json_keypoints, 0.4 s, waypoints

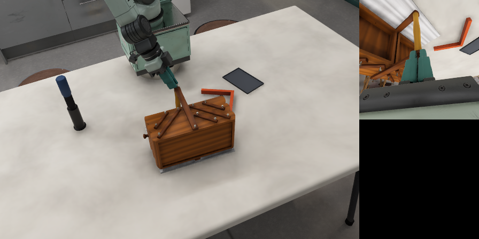R 360 -58 181, 26 34 -90, -81 58 -2, 6. Camera 1240 -337 920, -67 22 -70, 39 92 -8
{"arm": {"points": [328.4, -98.9, 289.6, 370.7, -65.4, 181.6, 349.4, -50.2, 181.1]}}

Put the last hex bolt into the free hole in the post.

{"arm": {"points": [329.2, -99.5, 285.9, 369.1, -64.3, 177.9, 352.8, -52.6, 177.6]}}
